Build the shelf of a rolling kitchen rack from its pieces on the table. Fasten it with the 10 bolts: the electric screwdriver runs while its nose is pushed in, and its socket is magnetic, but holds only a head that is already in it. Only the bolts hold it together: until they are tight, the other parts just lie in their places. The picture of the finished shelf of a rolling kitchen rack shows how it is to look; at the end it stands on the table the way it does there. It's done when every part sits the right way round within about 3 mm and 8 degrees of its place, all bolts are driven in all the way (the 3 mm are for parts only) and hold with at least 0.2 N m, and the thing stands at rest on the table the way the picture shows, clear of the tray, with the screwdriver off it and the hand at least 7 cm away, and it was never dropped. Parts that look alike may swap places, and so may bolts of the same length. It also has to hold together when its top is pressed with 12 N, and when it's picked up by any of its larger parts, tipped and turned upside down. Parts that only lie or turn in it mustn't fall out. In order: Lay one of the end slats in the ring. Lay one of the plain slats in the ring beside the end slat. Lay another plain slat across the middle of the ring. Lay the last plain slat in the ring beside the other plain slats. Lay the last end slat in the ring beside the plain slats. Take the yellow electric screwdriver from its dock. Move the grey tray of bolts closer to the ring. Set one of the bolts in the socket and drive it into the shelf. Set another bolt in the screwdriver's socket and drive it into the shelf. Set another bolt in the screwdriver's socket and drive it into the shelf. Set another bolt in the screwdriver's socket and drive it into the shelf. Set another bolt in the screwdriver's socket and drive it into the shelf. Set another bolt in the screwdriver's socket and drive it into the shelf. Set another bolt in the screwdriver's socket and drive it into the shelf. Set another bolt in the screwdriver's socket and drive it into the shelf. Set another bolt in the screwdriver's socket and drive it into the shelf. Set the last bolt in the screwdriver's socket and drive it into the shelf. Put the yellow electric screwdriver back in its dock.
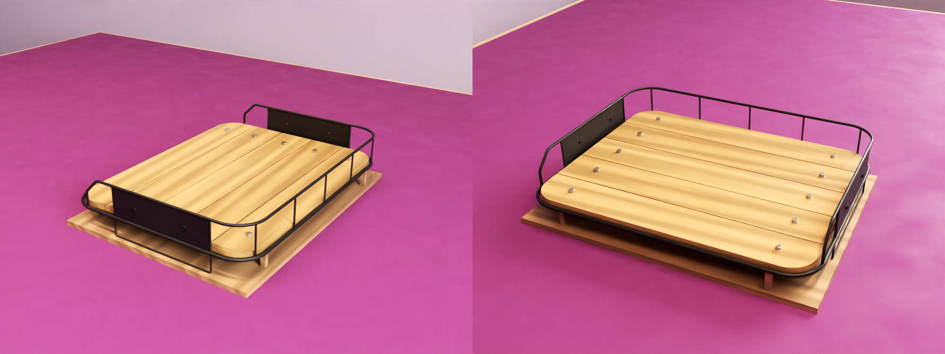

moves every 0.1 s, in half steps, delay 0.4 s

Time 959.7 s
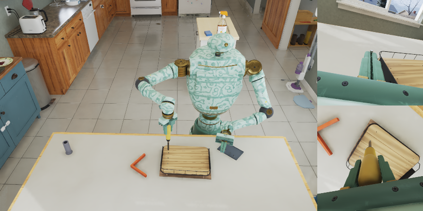C537 R510772535499600502575499566034e468724594 L591801512464506407407498536002e676782587

R580460482
R587484478
R591494477
R593494477
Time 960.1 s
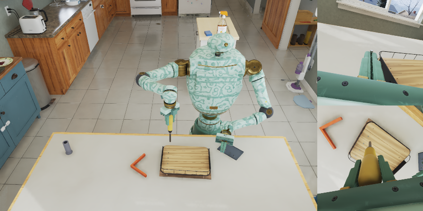C537 R515753534499600502575499566034e470714592 L591801513464506407407498536002e676782587

R595496479
R597500479
R596502481
R594500483
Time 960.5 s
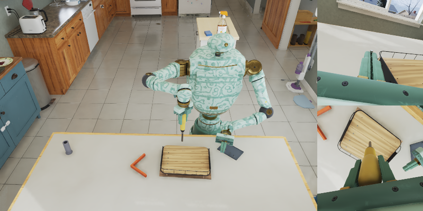C537 R535750529499600502575499566034e481709581 L591801512464506407407498536002e676782587

R594496483e576502465
R594494481
R596494481
R596494481
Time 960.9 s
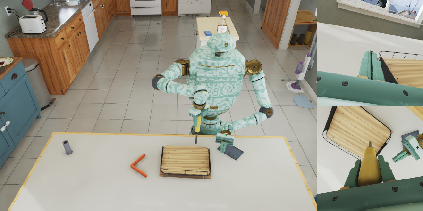C537 R553751525499600502575499566034e496707570 L591801512464506407407498536002e676782587

R590496483498500498500
R580498486
R557500490
R535500491
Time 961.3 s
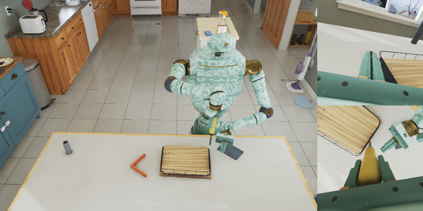C537 R577750520499600503575499566034e515706563 L591801512464506407407498536002e676782587

R515498495
hold
hold
hold
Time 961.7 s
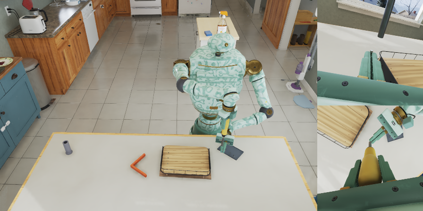C537 R591750518499600502575499566034e533706561 L591801512464506407407498536002e676782587

hold
hold
hold
hold
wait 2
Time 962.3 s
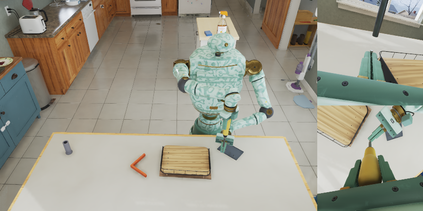C537 R593750517500600502575499566034e535706561 L591801512464506407407498536002e676782587

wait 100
R500502502
R500506502
R500508500
R500508500
R500508502
R500506502
R500506502
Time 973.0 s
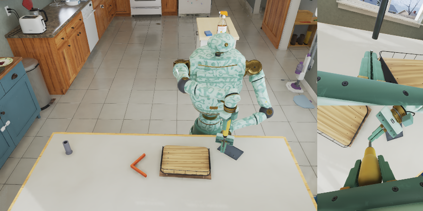C537 R593752517500600502575499566034e535707561 L591801512464506407407498536002e676782587

R500508502
R500508502
R498508502
R498508502
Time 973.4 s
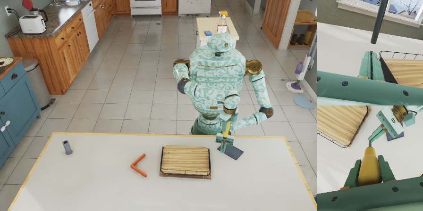C537 R593754517500600502575499566034e534708561 L591801512464506407407498536002e676782587

R500508502
R502508502
R500508502
R500508502
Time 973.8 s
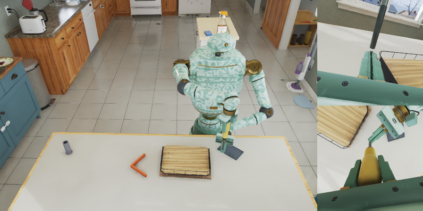C537 R593756517500600502575499566034e534710560 L591801512464506407407498536002e676782587

hold
R500506502 L500492500
hold
hold
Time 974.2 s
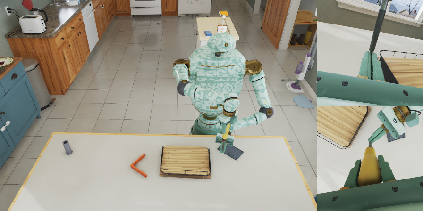C537 R593758517500600502575499566034e534711560 L591802513464507407407498536002e676782587

R500506502
hold
hold
R500504502
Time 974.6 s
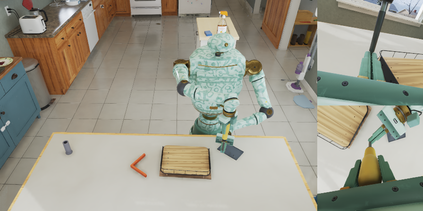C537 R593759517499600502575499566034e533711560 L591802512464507407407498536001e676781587

R500506502
hold
R500506502
hold
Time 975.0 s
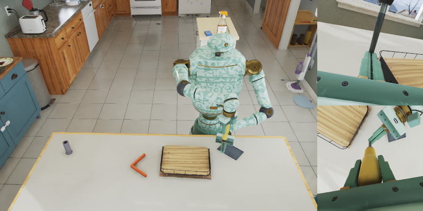C537 R593759517500600501575499566034e533712560 L591801512464506407407498536001e676781587

R500506502
hold
L500494502498500502504
R500500504
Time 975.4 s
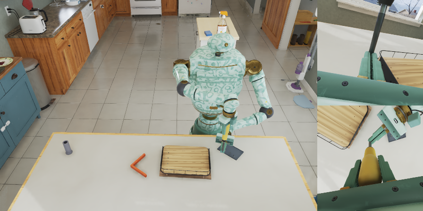C537 R593760517500600502575499566034e533712560 L591802512464507407407498536002e676781587

R500496504
R500498502 L500496500
hold
hold
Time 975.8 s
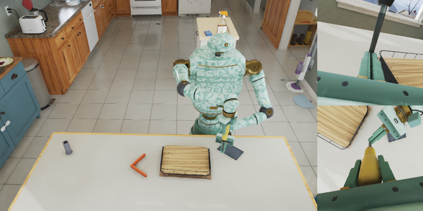C537 R593760517500600502575499566034e533712560 L591802512464506407407498536002e676781587

hold
hold
hold
hold
hold
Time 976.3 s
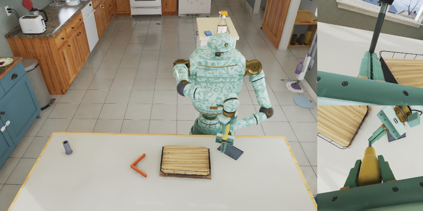C537 R593759517500600502575499566034e533712560 L591801512464506407407498536002e676782587

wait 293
L500496502498500500514
hold
hold
hold
R500492502 L502502504
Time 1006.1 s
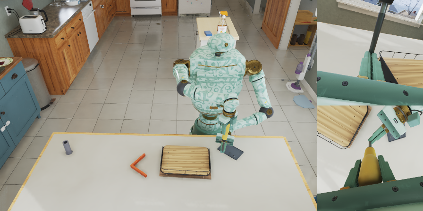C537 R593759517500600502575499566034e533712560 L591801512464506407407497536002e676782587

R502482500 L507502515
R496474502 L510492525502500500500
R473470511 L511466531504500500500e526492503
R450474521 L513452527514500499500
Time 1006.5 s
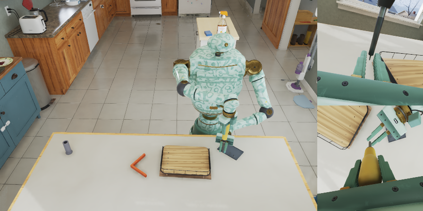C537 R593760517500600502575499566034e533712560 L591801512464505407407498536016e676782587

R431486527 L517474514543496496500
R423500530 L520498506569494495500
R420506532 L521510508579492494500
R422508534 L523516512581490492500
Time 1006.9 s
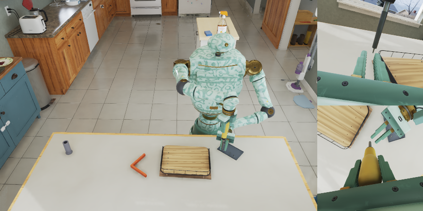C537 R591755518499600502575499566034e531709560 L593798517464507407407497536016e679781588

R418510534 L522516516583484492500
R412510533 L524512519585476494500
R408510533 L524508519583464498500
R406510533 L524504519574450501500e448474457
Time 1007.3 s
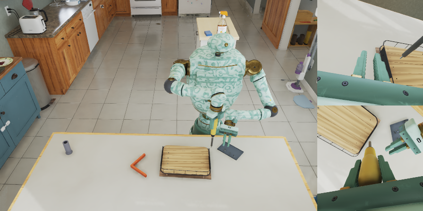C537 R575755524500600501575499566034e512708563 L598797519469548418405485528016e682778585

R406508533 L523502514560434504500
R408504533 L521502510546422505503
R410506535 L517500508529416507500
R410508535 L516496504517412508495
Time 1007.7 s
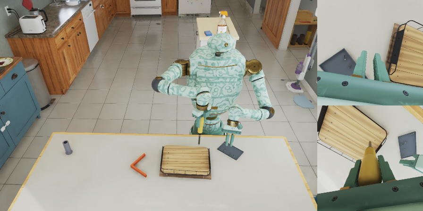C537 R558757530500600501575499566034e494710571 L603802524480585452402479504016e672776578

R412508533 L512498503511410507500
R413506529 L510500503509410507500e507486491
R425514527 L510500503507410507500
R440526522 L510498503507410507500
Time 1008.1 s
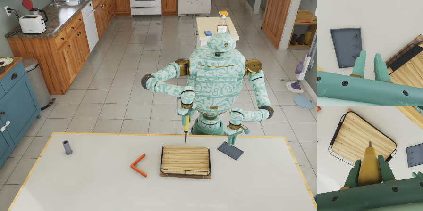C537 R538759537500600501575499566034e477713583 L608803528491598483417483447019e668770571

R462538514 L512498503507412507500e511484493
R483542508 L512498501506412505503
R496536504 L512498501506410505500
R498526502 L510498503506410505495e513484491
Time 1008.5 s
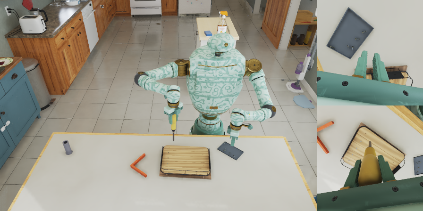C537 R517762544500600502575499566034e466716597 L610803530496599487479487403013e671766569

R500512502 L510498503506410503500
L510500503506410503500
L512500501506410503500e511484495
L512500501506412503500
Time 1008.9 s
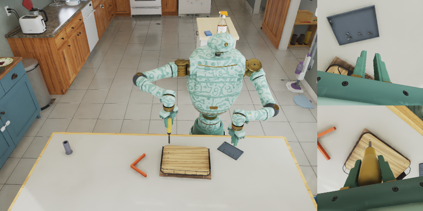C537 R512771546500600502575499566034e464720602 L611803531500600490546491412016e674762567

L510508501504414500500
L508520503504418500500e506500503
R500498500 L506534503502442500503
L504550502500474500500
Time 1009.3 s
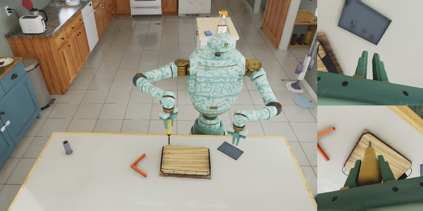C537 R511773546500600502575499566034e464721602 L612803531503600495588495453012e676758565

L502556502500492500495
L502552500
L502548500
L502548502
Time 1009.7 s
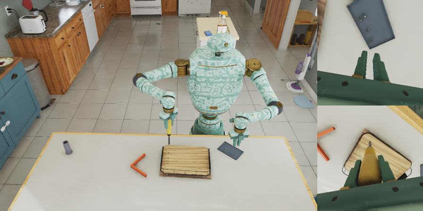C537 R511773546500600502575499566034e464721602 L614808530504600500598496518015e678758566

L500540504
L498530502
L500516502
L500504502
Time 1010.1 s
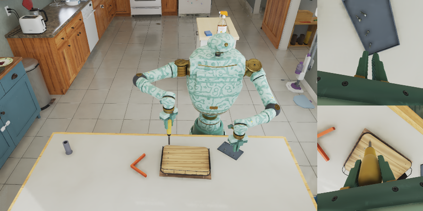C537 R512773546500600502575499566034e464721602 L614820530504600501598496522009e676764569

hold
hold
hold
hold
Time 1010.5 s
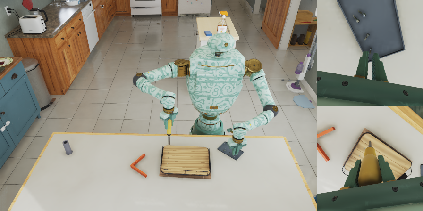C537 R511773546500600502575499566034e464721602 L614827531504600501598496521009e675767571

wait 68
R502500502
R500504502
R500508502
R500508502
R500508502
R500508502
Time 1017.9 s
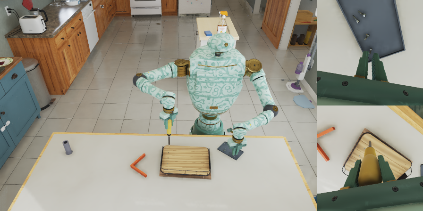C537 R512773546500600502575499566034e464721602 L614827531504600501598496521009e675767571

R500510502
R500510500
R500508500
R500508502
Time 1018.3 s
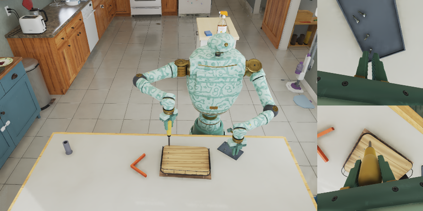C537 R511776546500600502575499566034e464723602 L614827531504600501598496521009e675767571

R500508502
R500508502
R500508502
R500510502
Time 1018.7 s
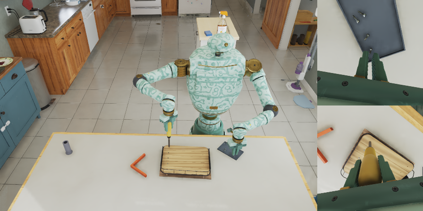C537 R511778546500600502575499566034e464724602 L614827531504600501598496521009e675767571

R500508502
hold
R500506502
hold
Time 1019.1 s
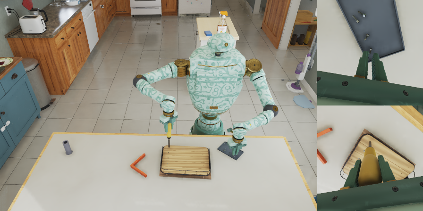C537 R511780546500600502575499566034e463724602 L614827531504600501598496521009e675767571

hold
hold
R500506502
R500508502e500518500
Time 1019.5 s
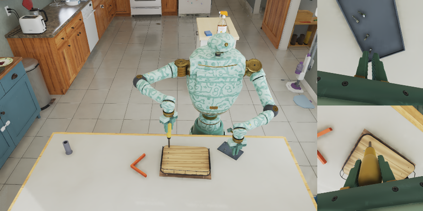C537 R511781546499600501575499566034e464725602 L614827531504600501598496521009e675767571

hold
hold
hold
R500508502 L499504506500498500500
